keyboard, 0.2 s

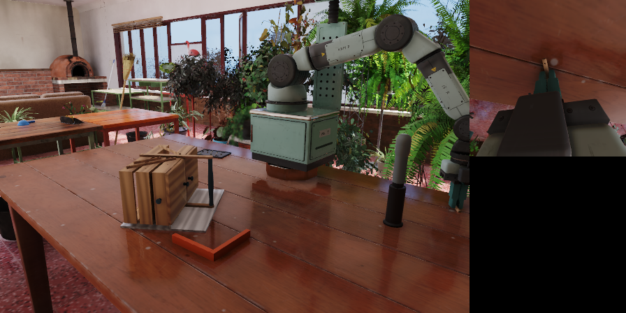R 636 391 895, 0 100 0, -96 0 27, 6. Camera 1165, 0 27 96, 100 1 0

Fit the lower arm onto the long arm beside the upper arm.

> r8 x6
